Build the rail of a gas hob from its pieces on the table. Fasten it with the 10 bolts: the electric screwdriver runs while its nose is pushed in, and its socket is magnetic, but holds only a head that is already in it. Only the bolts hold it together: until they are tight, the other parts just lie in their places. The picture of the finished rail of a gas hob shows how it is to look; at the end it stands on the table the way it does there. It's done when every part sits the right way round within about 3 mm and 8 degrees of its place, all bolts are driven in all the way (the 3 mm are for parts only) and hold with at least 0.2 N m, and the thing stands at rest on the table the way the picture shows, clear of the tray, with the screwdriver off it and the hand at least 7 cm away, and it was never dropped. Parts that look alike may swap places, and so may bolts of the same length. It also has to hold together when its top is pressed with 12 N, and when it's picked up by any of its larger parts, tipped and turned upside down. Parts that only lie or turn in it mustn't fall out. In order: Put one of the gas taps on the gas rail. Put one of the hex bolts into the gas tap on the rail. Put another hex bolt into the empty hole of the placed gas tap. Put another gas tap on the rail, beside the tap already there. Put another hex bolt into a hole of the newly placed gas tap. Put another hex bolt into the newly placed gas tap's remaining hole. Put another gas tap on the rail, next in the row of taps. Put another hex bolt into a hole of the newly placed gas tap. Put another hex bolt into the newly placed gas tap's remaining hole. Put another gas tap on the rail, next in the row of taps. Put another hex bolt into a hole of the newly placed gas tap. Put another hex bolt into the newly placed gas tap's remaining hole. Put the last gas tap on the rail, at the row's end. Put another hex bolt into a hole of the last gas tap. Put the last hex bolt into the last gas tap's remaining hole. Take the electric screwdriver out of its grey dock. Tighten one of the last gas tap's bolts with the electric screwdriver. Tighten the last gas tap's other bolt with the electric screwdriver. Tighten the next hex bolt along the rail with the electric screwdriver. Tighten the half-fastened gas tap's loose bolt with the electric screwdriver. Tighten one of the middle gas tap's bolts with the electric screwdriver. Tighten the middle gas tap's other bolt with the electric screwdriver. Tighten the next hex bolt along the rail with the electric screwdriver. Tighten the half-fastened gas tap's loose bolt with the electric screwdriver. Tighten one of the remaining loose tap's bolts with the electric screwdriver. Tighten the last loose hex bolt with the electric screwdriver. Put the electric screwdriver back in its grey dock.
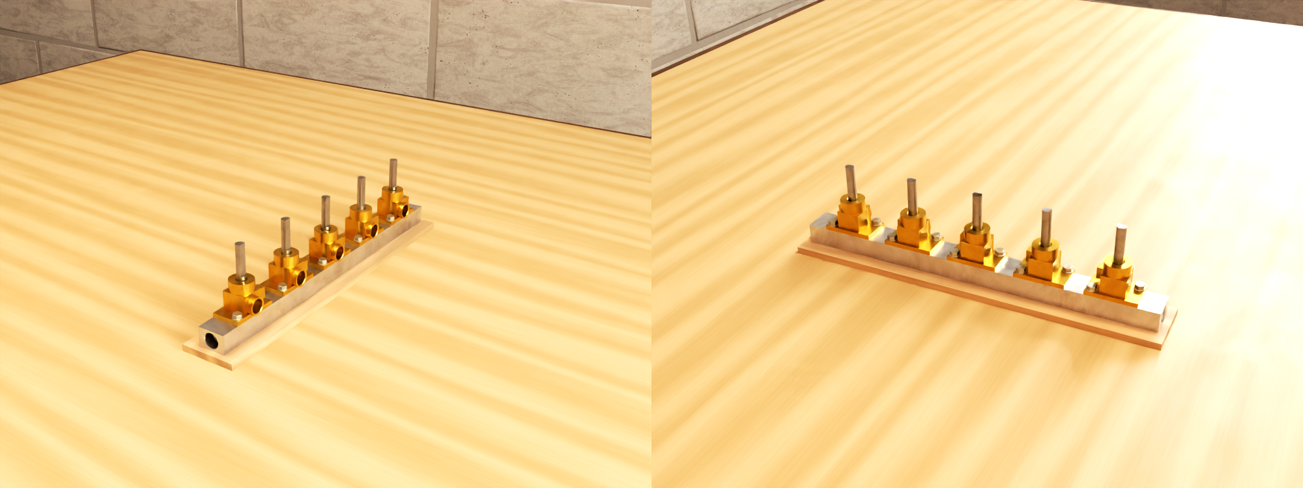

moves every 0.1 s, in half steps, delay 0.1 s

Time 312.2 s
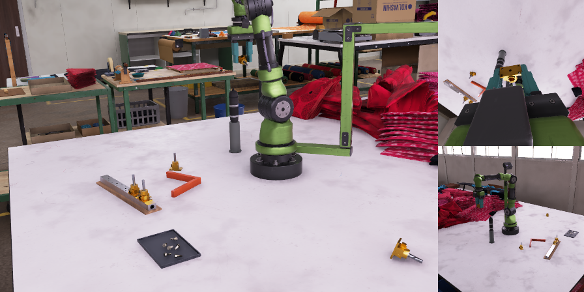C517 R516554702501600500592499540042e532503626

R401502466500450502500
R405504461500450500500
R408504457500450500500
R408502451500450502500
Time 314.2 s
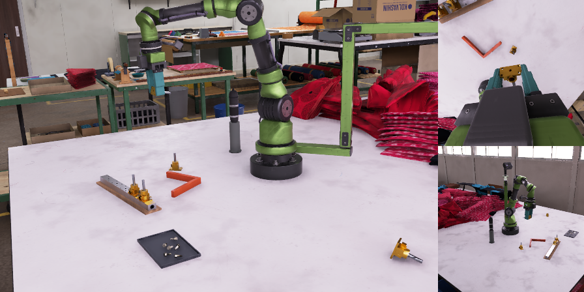C517 R450569624504600506443497582042e525506610

R505538404504458498500
R511540405502458498500
R519544409502460496500
R523546412502460496500
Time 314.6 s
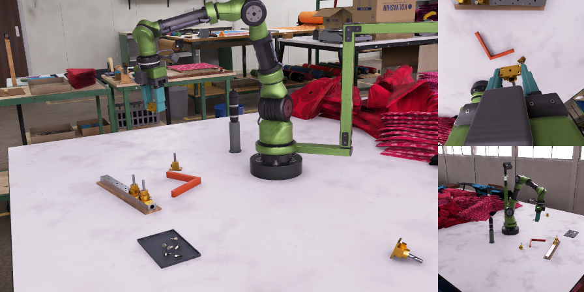C517 R452577604503599510420496560042e526506606

R524548414504460496500
R528548416504460498500
R532550417502460498500
R536552417502462498500
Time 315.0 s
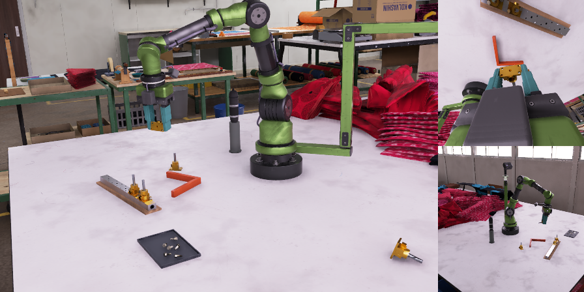C517 R457588585501599514406496534042e527508600

R542554422504462498500
R545556426504462498500
R547556428504462498500
R551556431504464498500e514516459
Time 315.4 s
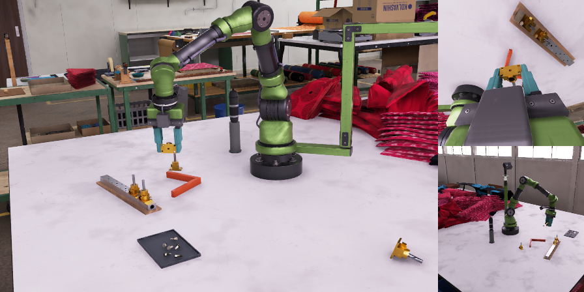C517 R466600569498598517400497506042e528510593

R557558433502464498500
R558558435502464498500
R558556443504464498500
R555552451504468498500
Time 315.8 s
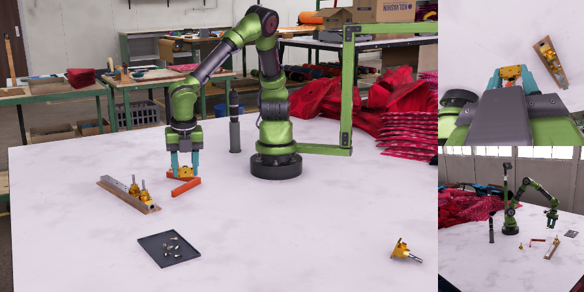C517 R478612554494598519402499479042e531514585

R546546462502474500500
R533538471502482500500
R520530482502488500500
R509522489
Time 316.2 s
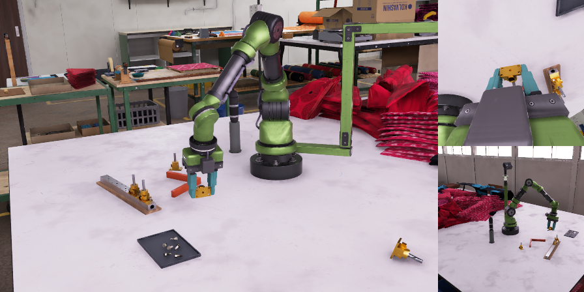C517 R487622547491597521407500462042e533517579

R507520495500496498500
R504520496
R502522498
R502522498
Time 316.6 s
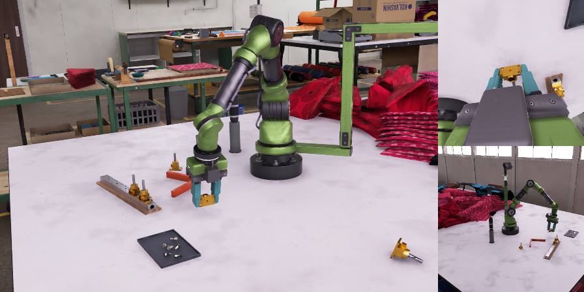C517 R488627546491597521408500460042e532520577

R500522498
R498522500
R498520500
R500514500
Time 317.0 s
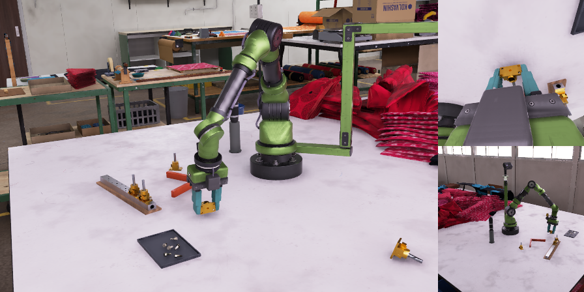C517 R488631545491597521408500460042e531522574

R500508500
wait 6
R500500500500500500514
hold
hold
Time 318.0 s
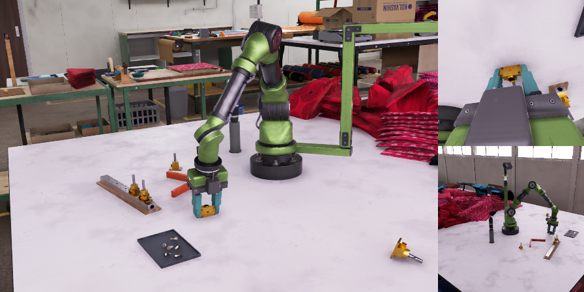C517 R488633545491598520408500460042e531522574

hold
hold
hold
hold
R498494500
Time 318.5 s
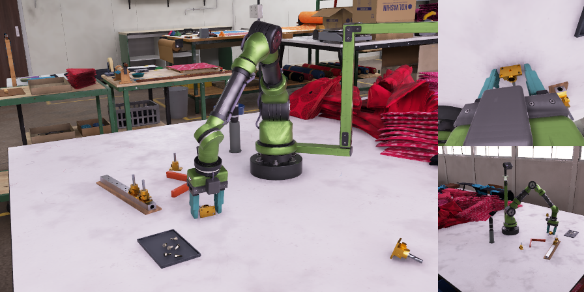C517 R488633545491598520408500460056e531522574

R498488500
R498478500
R500470500
R498470500
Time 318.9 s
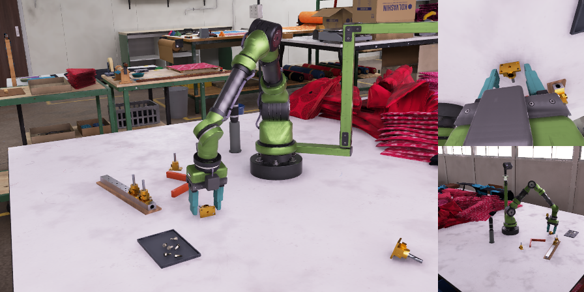C517 R488629545491598520408500460056e532520576

R500478500
R500488500
hold
hold
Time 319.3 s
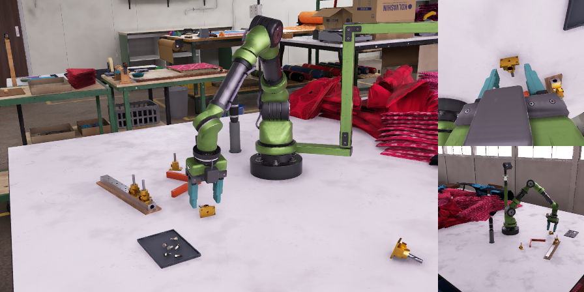C517 R488626545491597521408500460056e532519577

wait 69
R500498500498504500500
R500496500494512501500
R500492502488526499500
R500488502482540496500
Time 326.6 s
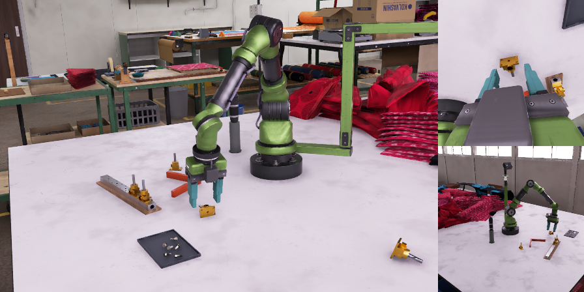C517 R488625545492598518406499466056e532518579

R500482502478554496500e500482526
R500478502475566492465
R500476502475572488500
R498478502475574484500
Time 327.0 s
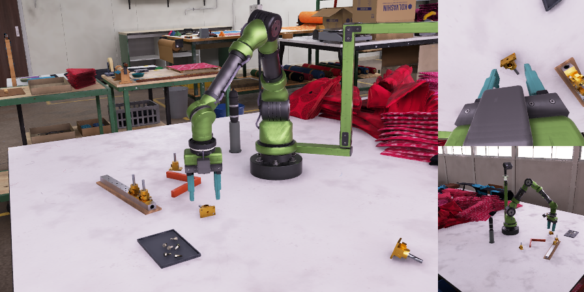C517 R488621546502600502400501508056e531514586

R500480502478574482500
R500482504478574478500
R498484504480572474500
R498486504481570470500
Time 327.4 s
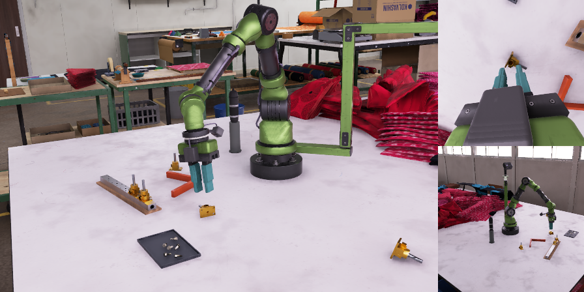C517 R487617547512598482420521557021e529511592

R498490504483570466500e489498509
R498494504486568462500
R498496502488566461500
R498498504488566457500
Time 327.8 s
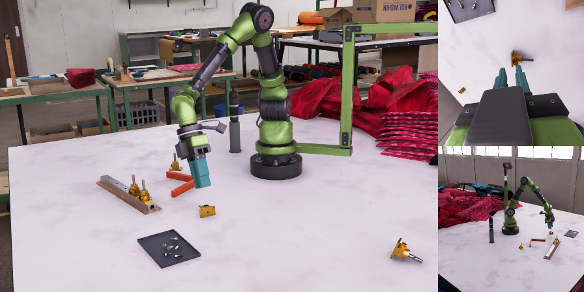C517 R487615547522590462466544583021e526511594

R498502504488564453500
R500506504491562451500
R500510504491558449500
R497512506491556445500
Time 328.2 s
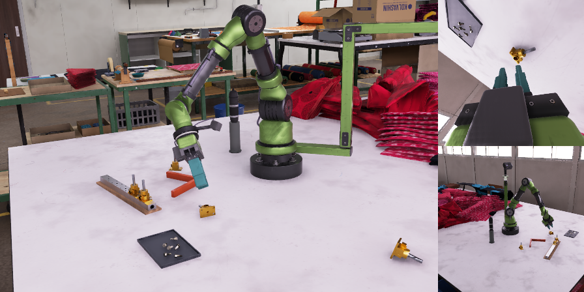C517 R487616548529577443524552582021e519513592

R495514506494552441500
R497516508494550439500
R499518508494546437500
R497520508494542437500
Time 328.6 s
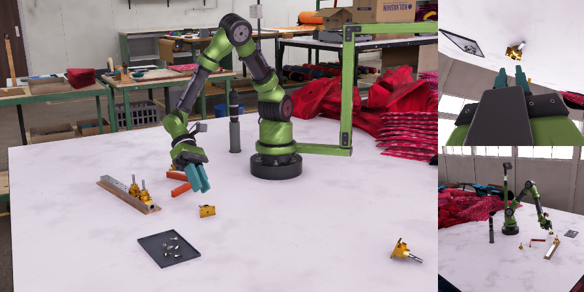C517 R486619550534560427572533561021e508521589

R497520506495534445500
R497520506496526455500
R498522504499516470500
R498522502499506486500
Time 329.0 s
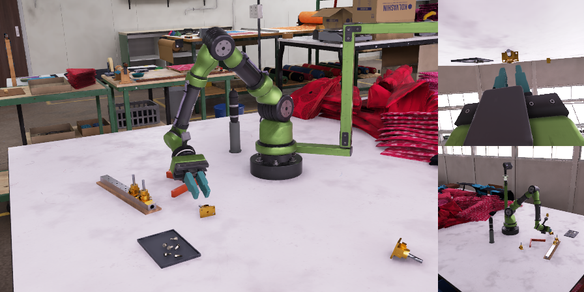C517 R486623551535544417591503541021e498529588

R500516498
R500508500
hold
hold
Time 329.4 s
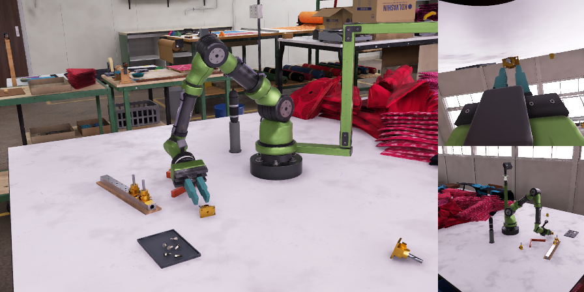C517 R486626551536543417592500540021e496531587

hold
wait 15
R500506498
R500514498
R500520500
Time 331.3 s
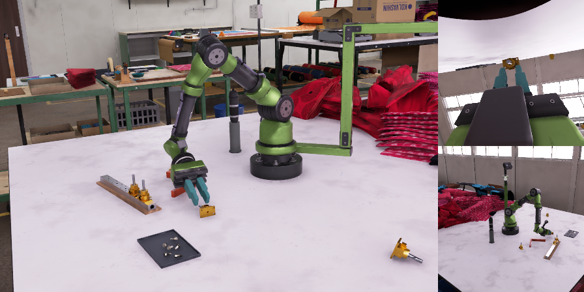C517 R486627551536543417592500540021e495532586

R500522502
R502516500
hold
R500502500
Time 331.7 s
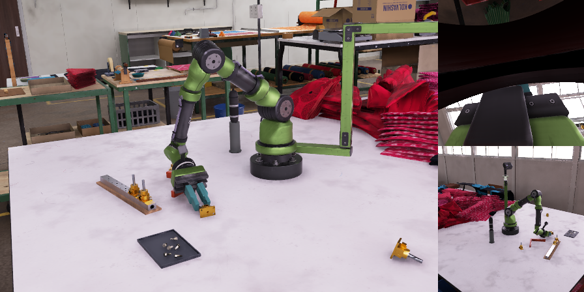C517 R486631551536543417592500540021e493534586

R500500502500500500479
hold
R500500500
hold
hold
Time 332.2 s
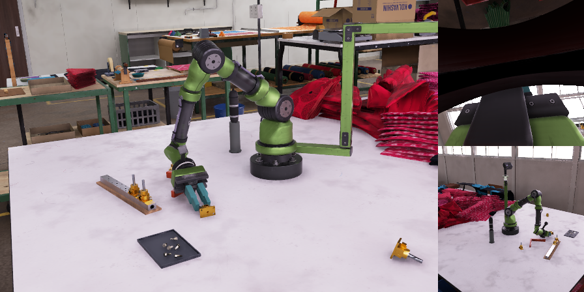C517 R486631551536543417592500540019e493535586

hold
hold
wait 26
R500498500
R500486500
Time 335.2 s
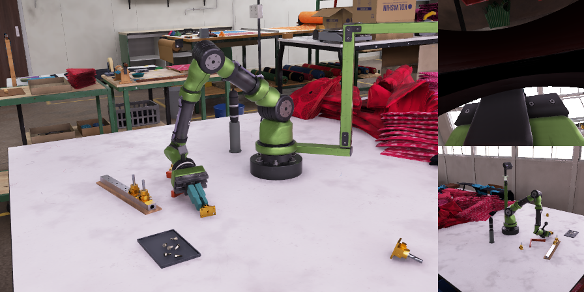C517 R486631551536543417592500540007e493535586

R500470500
R500450500500500500500
R496432498502500498500
R486416499511504495500e563438518
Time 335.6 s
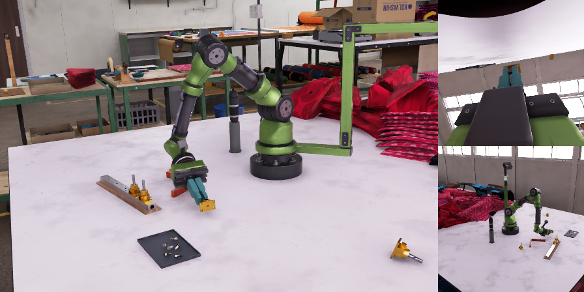C517 R486623551536543417592500540007e499526589

R476406500519506492500
R457408504533512487500
R441420510548516483500
R428436519562524478500
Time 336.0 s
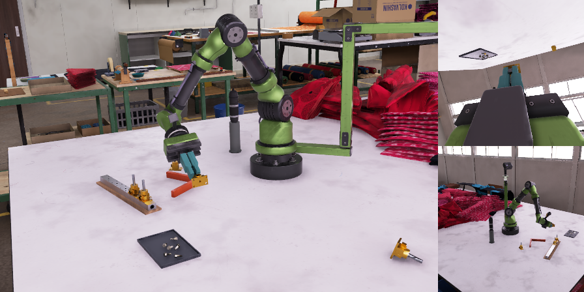C517 R479604552534557425594486532007e514515593

R419454526571530477500
R415466532573536477500
R414474538572538479500e471542449
R415480544572540481500
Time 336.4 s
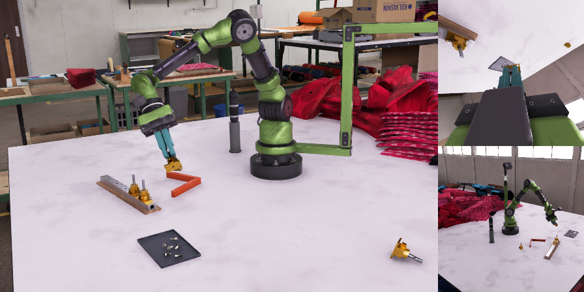C517 R461594558532583455593463497007e514519586

R417486548574542483500
R416494556574544487500
R420502563571542491500
R428514561565538492500
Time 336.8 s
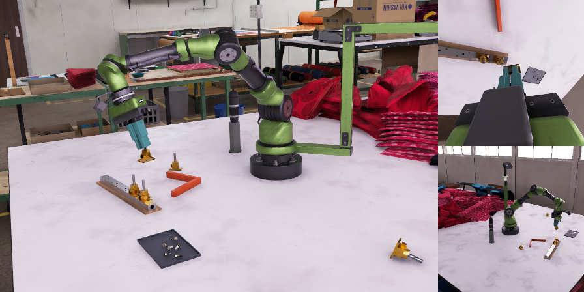C517 R443592569534594494580468449007e499534580

R436524556559534496500
R443542549551528497500
R454566538540522498500
R467582525528514499500
